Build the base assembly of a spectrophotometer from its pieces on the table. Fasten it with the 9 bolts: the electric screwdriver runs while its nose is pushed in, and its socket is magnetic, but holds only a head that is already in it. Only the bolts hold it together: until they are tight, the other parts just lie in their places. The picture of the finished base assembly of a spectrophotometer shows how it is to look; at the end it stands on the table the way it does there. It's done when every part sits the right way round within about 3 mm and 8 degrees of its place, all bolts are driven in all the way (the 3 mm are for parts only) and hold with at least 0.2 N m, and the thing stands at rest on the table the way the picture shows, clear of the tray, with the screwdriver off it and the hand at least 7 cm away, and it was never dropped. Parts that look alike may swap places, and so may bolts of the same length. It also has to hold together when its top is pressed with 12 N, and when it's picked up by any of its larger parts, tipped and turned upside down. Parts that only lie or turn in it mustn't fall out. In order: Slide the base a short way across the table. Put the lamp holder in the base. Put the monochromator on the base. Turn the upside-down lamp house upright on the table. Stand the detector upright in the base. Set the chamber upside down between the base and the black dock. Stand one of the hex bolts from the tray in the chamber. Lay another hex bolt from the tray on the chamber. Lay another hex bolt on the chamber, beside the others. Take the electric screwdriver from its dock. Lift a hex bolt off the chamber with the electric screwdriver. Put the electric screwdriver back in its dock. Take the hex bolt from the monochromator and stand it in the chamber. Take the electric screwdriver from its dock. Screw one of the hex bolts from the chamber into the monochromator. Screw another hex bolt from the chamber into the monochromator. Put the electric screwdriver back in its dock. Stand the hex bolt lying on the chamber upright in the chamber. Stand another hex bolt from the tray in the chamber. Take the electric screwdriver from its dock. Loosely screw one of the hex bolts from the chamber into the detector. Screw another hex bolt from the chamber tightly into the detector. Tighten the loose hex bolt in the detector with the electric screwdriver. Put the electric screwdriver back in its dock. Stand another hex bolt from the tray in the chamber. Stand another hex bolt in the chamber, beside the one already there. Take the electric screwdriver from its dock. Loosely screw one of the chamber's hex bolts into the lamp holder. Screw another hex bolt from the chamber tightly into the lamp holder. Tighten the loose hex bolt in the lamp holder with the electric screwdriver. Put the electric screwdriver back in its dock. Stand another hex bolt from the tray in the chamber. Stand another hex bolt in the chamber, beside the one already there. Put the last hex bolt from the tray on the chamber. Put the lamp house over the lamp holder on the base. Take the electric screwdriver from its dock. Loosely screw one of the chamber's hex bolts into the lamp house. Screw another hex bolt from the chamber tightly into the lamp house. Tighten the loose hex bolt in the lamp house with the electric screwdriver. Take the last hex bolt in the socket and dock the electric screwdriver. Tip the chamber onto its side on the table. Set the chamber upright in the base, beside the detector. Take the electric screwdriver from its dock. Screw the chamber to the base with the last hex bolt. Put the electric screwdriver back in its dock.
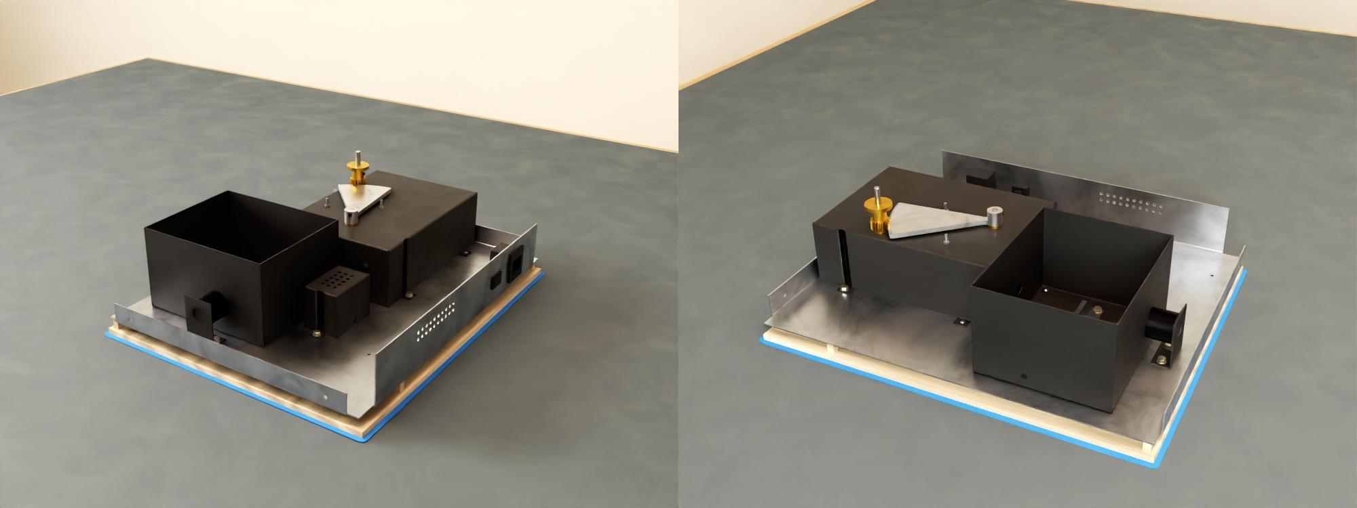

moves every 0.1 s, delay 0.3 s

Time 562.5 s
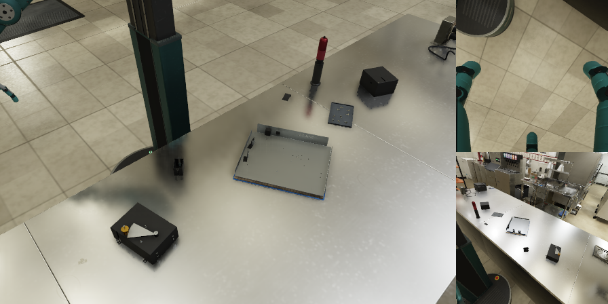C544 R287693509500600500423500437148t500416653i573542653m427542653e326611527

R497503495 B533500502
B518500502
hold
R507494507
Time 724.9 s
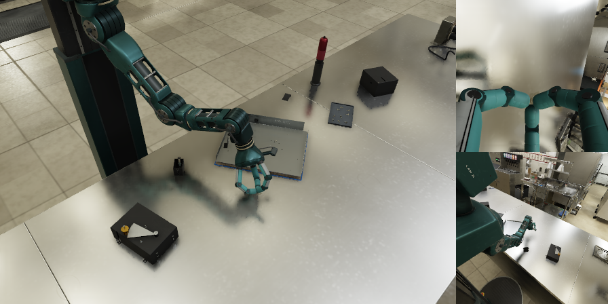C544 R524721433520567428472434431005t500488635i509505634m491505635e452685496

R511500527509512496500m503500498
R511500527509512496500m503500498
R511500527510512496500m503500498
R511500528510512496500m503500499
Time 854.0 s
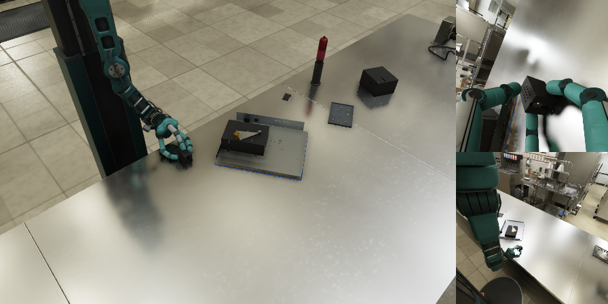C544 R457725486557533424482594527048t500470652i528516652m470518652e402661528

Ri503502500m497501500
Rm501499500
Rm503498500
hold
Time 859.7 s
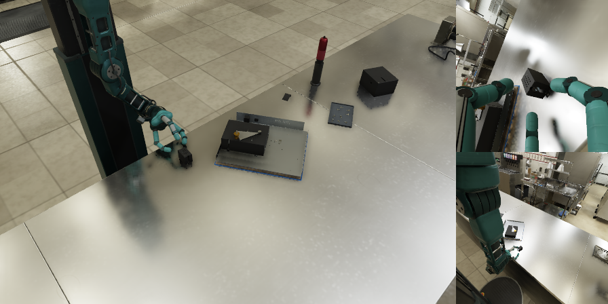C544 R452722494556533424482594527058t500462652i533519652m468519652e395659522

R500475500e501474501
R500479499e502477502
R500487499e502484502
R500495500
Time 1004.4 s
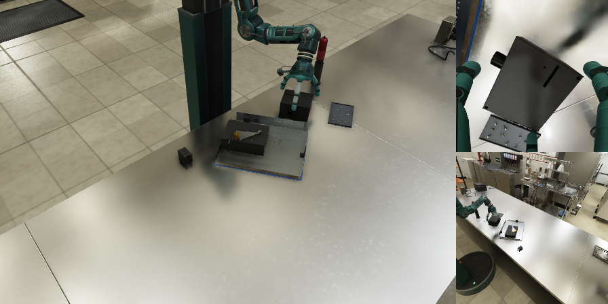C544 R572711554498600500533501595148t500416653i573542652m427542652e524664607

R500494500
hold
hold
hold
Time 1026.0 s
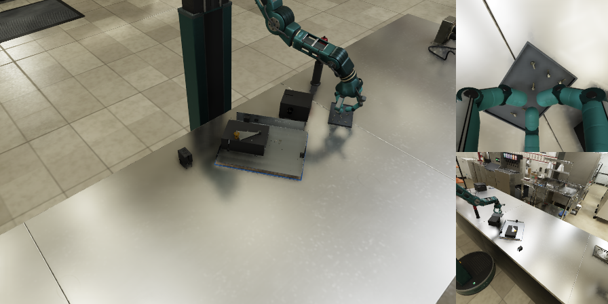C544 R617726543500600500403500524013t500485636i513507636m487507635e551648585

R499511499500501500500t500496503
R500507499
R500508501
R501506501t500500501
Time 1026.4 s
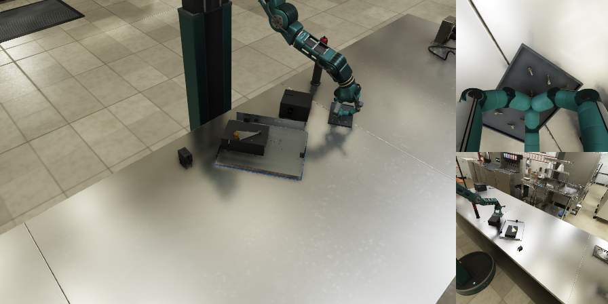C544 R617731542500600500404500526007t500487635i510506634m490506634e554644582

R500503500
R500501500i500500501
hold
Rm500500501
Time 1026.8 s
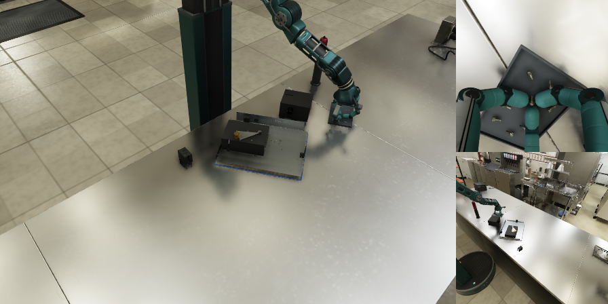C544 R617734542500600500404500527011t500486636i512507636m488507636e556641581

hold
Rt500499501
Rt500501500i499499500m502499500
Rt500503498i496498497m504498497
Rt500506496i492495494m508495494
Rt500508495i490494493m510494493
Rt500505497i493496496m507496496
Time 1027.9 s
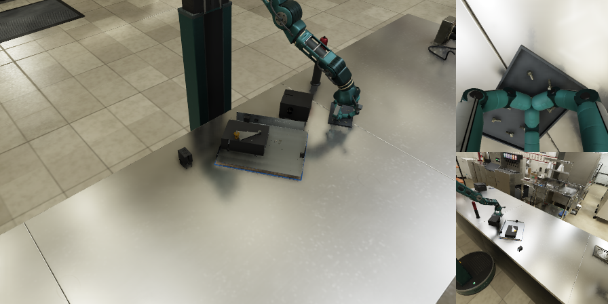C544 R617734542500600500404500527001t500490634i508504634m493504634e556641581

Ri491495493
Ri491494492m509495493
Rt500507495
hold
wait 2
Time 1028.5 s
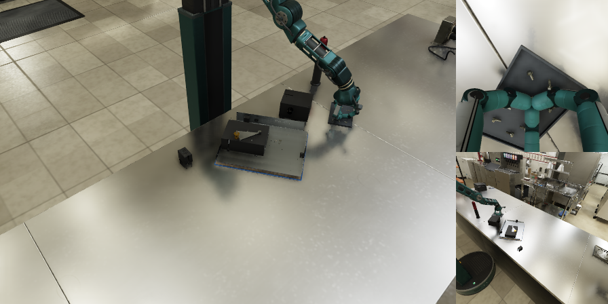C544 R617734542500600500404500527001t500491634i508504634m493504634e556640581

hold
Ri490494491
hold
R500499500
R499495500m509494492
R500490500
R500487500
R500486500
R500486501
R500490500t500507496
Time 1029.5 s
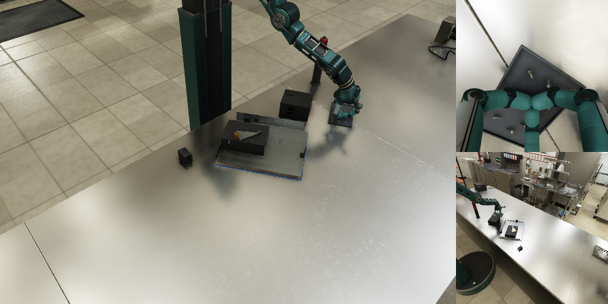C544 R617731542500600500404500527001t500491634i508504634m493504634e553645583

hold
hold
hold
hold
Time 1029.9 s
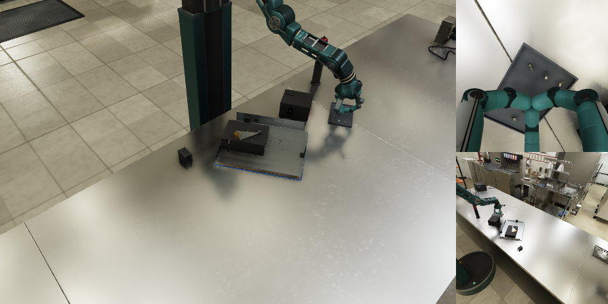C544 R617726542500600500404500527001t500491635i508504634m493504634e551647585

R500499500
R500494500e500496501
R500487500e500487501
R500480500e500479500
R500474501e500473500
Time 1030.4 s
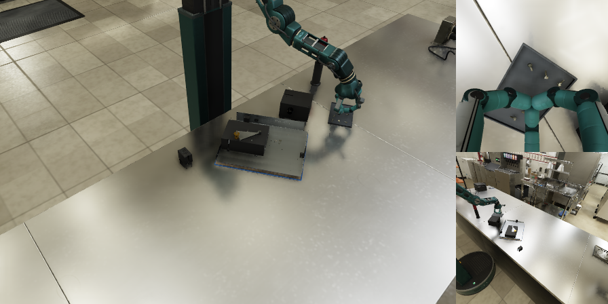C544 R617726542500600500404500527001t500491635i508504634m493504634e551646585

R500470501e500469500
R500469500e501465500
R499470500e501463500
R499473500e500463500
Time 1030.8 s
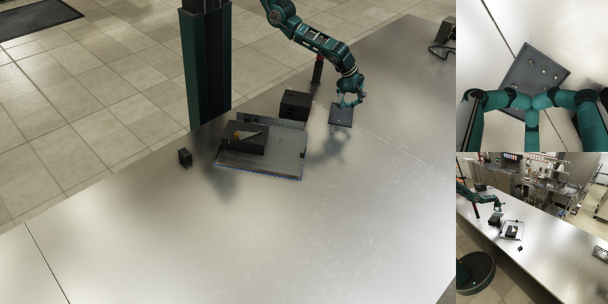C544 R617716542500600500404500527001t500491635i508504634m493504634e551637585

R499478501e501465500
R499485501e501470500
R499493501e501480500
hold
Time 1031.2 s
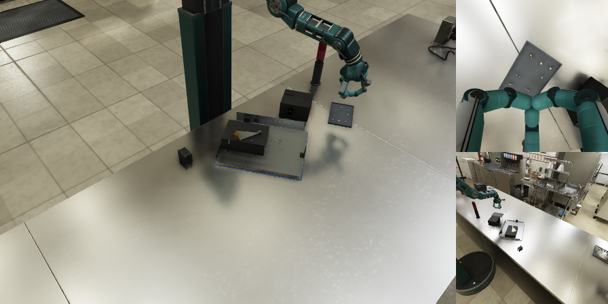C544 R617704542499600501404499526001t500491635i508504634m493504634e551627585

hold
hold
hold
hold
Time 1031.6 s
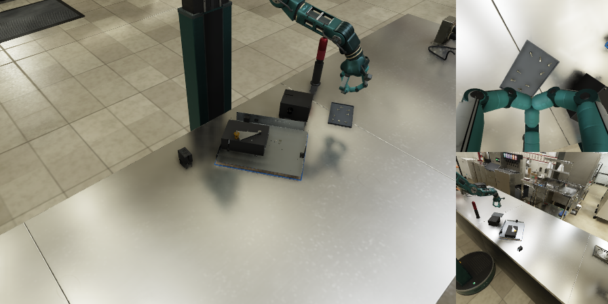C544 R617701542500600500404500527001t500491635i508504634m493504634e551622585

hold
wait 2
Rt500506496
R498500501500499500500
R492501502500496501500
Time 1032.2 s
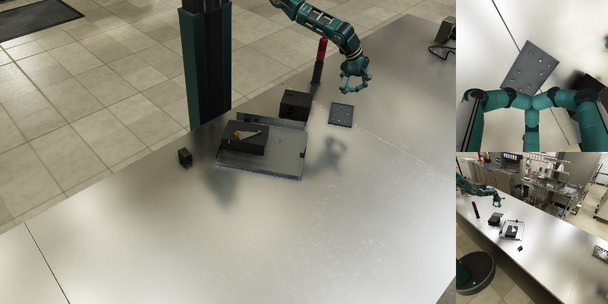C544 R617701542500600500404500527001t500491635i508504634m493504634e551622585

R484503504501493502500
R476504506503489502500
R471505507503486503500m509495493
R467506509503484503500
R465506510504483504500
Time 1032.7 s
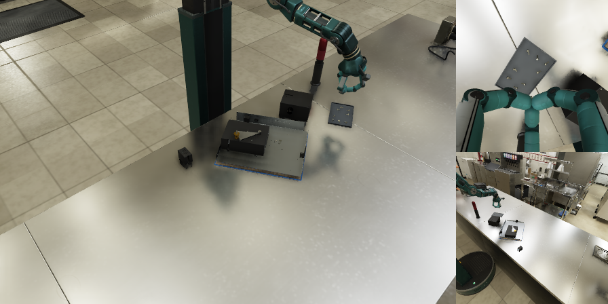C544 R613702544498600501402498519001t500491635i508504634m493504634e546625586

R464507510504483504500
R464507509504483504500
R464507510504483504500i489494490
R464507510503483503500
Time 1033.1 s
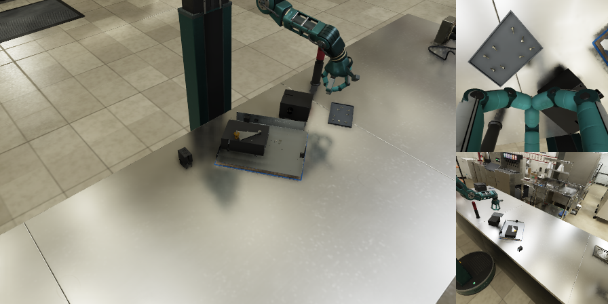C544 R598705548493600505400493495001t500491635i508504634m493504634e538630589

R464507510503483503500
R464507509504483503500
R465507509504483504500
R465508509504483504500
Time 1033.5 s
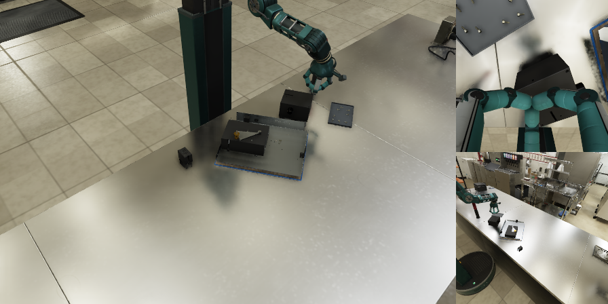C544 R582708553487599507405490469001t500491635i508504634m493504634e530634592

R467508509503484503500
R471507508503486503500
R478506506502489503500
R485504504501493502500
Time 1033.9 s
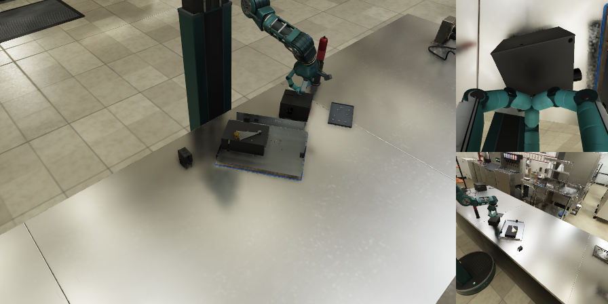C544 R567711557481598508417488446001t500491635i508504634m493504634e525636595

R493502502501497501500
hold
hold
hold
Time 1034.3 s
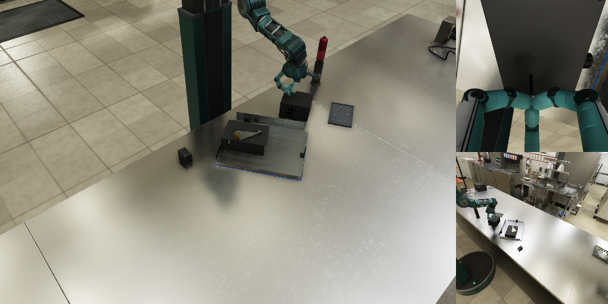C544 R559713560477597508426488434001t500491635i508504634m493504634e523637596

hold
hold
hold
hold
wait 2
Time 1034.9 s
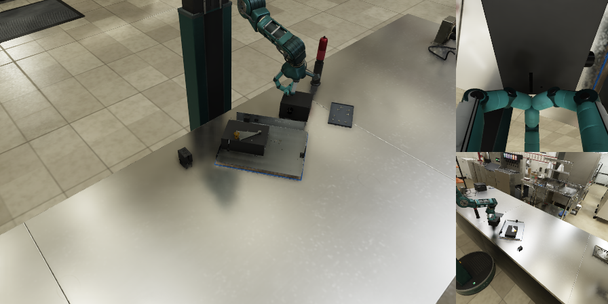C544 R559713560477597508426488434001t500491635i508504634m493504634e523637596

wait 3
R500503500
R501505500
R501506500
R500506500
R500506500
R500505500
hold
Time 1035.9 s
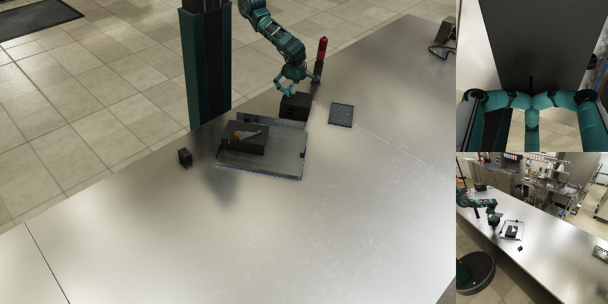C544 R559715560477597508426488434001t500491635i508504634m493504634e524637595

R500502500
hold
hold
hold
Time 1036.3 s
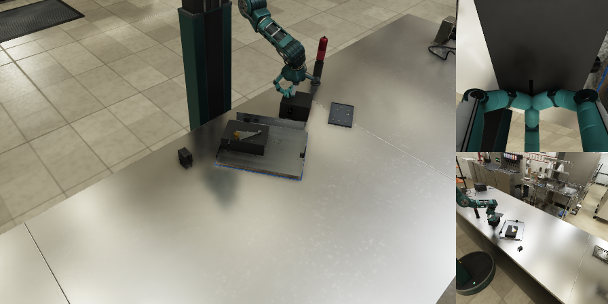C544 R559716560477597508426488434001t500491635i508504634m493504634e524636595

hold
Rt500505497i490494491m508495494
Rt500502498i495497496m504498497
Rt500499500i500500501m500500501
Ri501501500m499501500
Rt500498500i502501500m498501500
Rt500497501i503502500m498501500
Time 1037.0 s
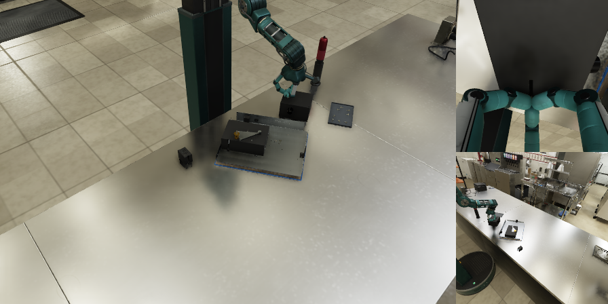C544 R559716560477597508426488434001t500490634i508504634m493504634e524636595

Rm497501500
Rt500496501i503502501
Rt500496502i503502501
Rt500496502
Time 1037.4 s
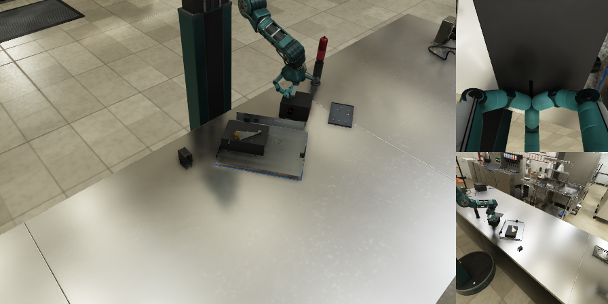C544 R559717560477597508426488434004t500489633i509505633m491505634e524636595

Ri503502502
Rt500496503
hold
R500498500
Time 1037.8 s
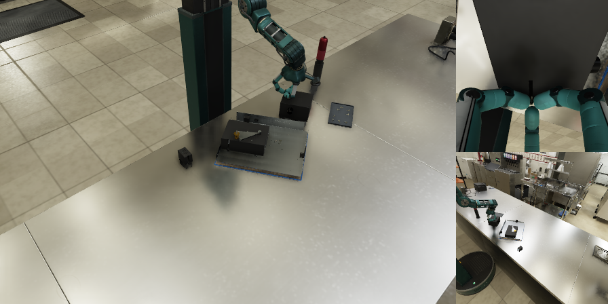C544 R559716560477597508426488434008t500488633i511506633m489506634e524636595

R500494500t500497503i502501502
R503487500i500500501
R506480499t500501500m499501502
R505484499i500500501
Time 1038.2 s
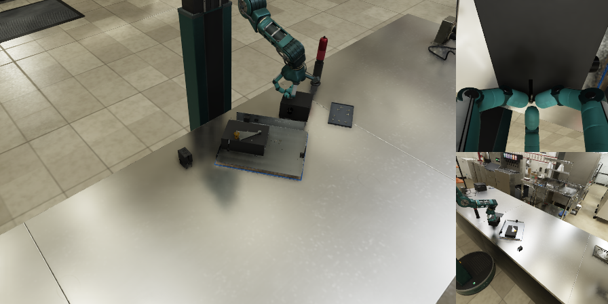C544 R559715560477597508426488434011t500484636i512507635m489506634e524637595

R502493499m498501503
hold
hold
Ri501500500m499501500
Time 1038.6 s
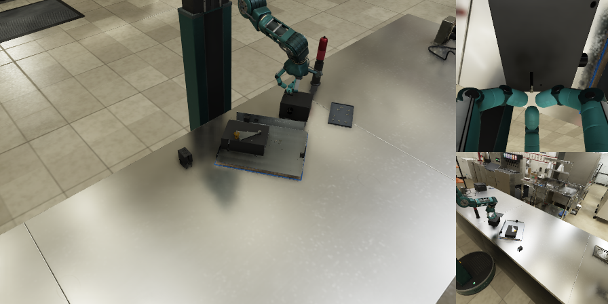C544 R561709559477597508426488434012t500485636i513507636m488507635e524637596

hold
Rt500499500
hold
hold
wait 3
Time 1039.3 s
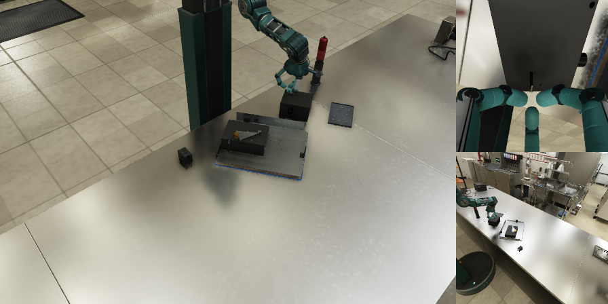C544 R561709559477597508426488434014t500484636i513508636m487508636e524637596

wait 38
R500500500499500499500
R499499501499502497500
R498498501498504494500i501500500m499500500
R498498501497505491500
R497499502496506490500
R497499502496507490500
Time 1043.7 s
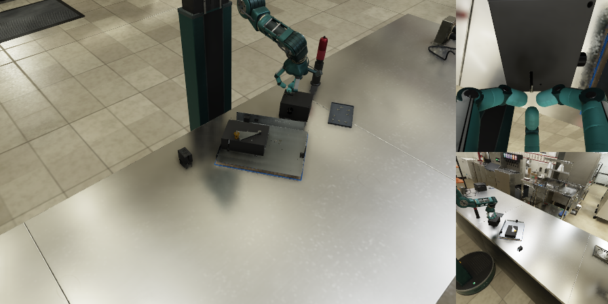C544 R561709559482598507423490436014t500484636i513508636m487508636e522638598

R497499501496506491500
R498499501497505493500
R499499500498503496500
hold
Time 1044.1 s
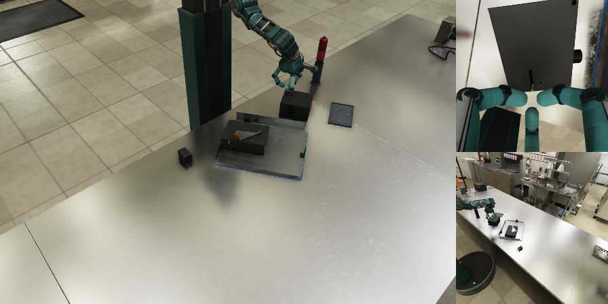C544 R560708560496600502417498444015t500484636i514508636m486508636e515640606

R500500500
hold
hold
hold
hold
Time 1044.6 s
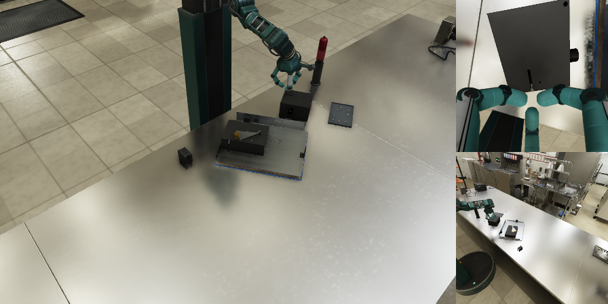C544 R560708560500600500416500446015t500484636i514508636m486508636e514640608

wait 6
R500501500t500501500i499499500m501499500
R500505500t500502499i498499498m503499498
R500509500t500504497i494496496m506496496
R500512500t500507496i491495494m509495494
R500513500
R500510500t500497503i504502504m496502504
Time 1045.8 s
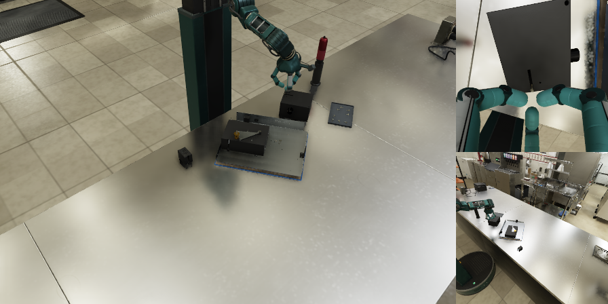C544 R560710560500600500416500446012t500486636i513507635m488507636e514640607

R500507500t500495504m495503504
R500506500
R500507500i502501501m498501501
hold
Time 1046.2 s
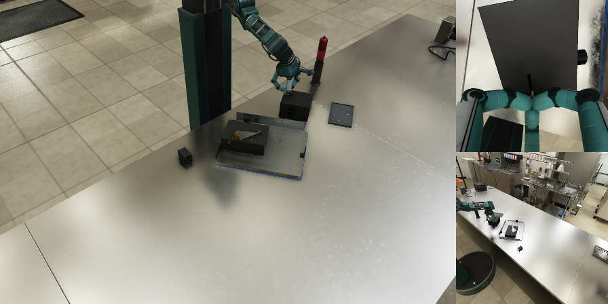C544 R560714560500600500416500446005t500489634i509505634m491505634e514640607

R500502500
R500501500
hold
hold
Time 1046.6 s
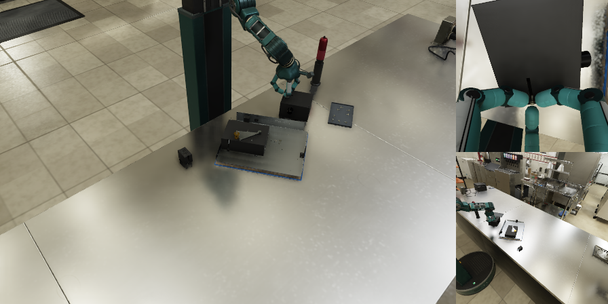C544 R560716560500600500416500446011t500486636i512507636m488507636e515640606

hold
hold
Rt500501500i498499500m502499499
R500501500t500505497i494496496m506496495
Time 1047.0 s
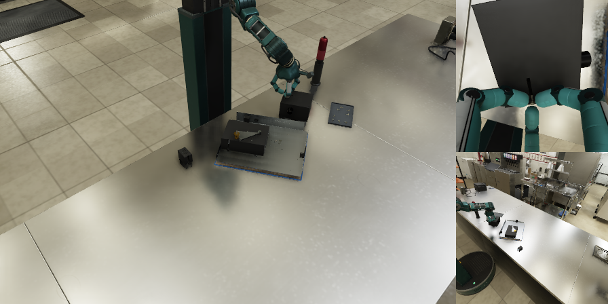C544 R560716560500600500416500446011t500486636i512507636m488507636e515640606

Rt500508495i490494492m511494492
R500501500t500508495i490494492
Rt500497503i503502504m497502504
Rt500498502i502501502m498501503
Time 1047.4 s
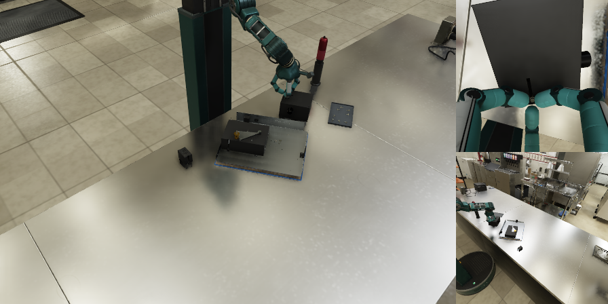C544 R560717560500600500416500446004t500489635i509505634m491505634e515640606

Rt500502499i496498498m503498499
Rt500507496i490494493m510494493
Rt500509495i489493492m511493491
Rt500508495i489494492
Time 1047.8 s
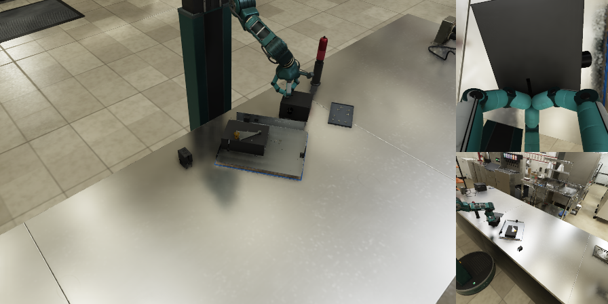C544 R560717560500600500416500446004t500489635i508505635m491505635e515640606

Rm511494491
hold
hold
hold
hold
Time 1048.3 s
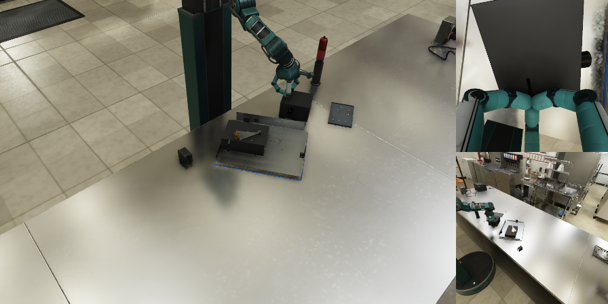C544 R560717560500600500416500446001t500491635i507504635m493504635e515640606

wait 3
Ri489494491
R500501500501498501500
R500500500502496505500
R500500500503495509500
R501501499504493511500
R500501499505492512500
R500500499504493511500
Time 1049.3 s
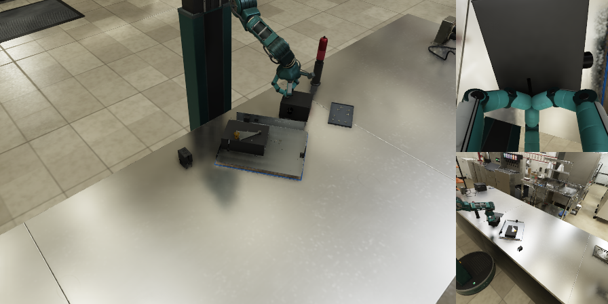C544 R559717560493600503418496442001t500491635i507504635m493504635e517639603

R500500499503495508500
R499501500
hold
hold
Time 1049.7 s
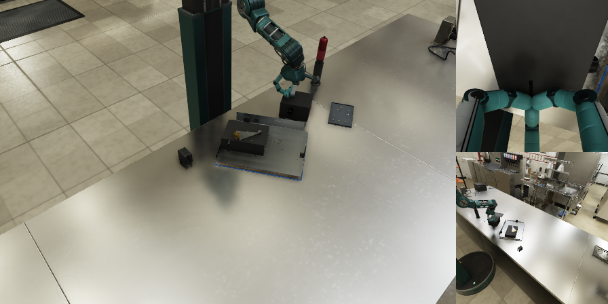C544 R559716560478597507426488434001t500491635i507504635m492504635e524636595

hold
Rt500506496i491495493m509495493
Rt500502499i497498498m503498498
Rt500499500i501500500m499500500
Rt500498500i501501500m499501500
